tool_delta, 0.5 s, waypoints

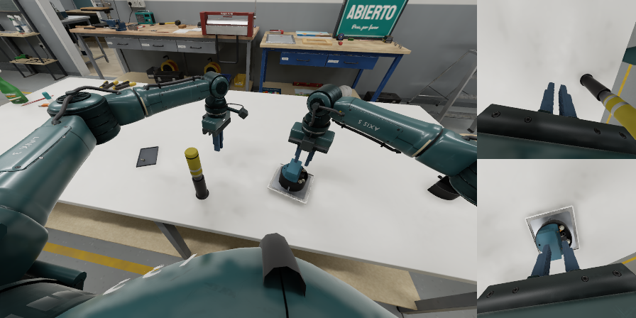R 209 399 390, 2 100 2, 87 -1 -50, 23. L -71 401 461, -3 99 -12, -37 -12 -92, 11. Base. Camera 528, 0 71 70, 100 0 0

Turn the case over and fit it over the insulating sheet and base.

R587685486488523524495 L500500500
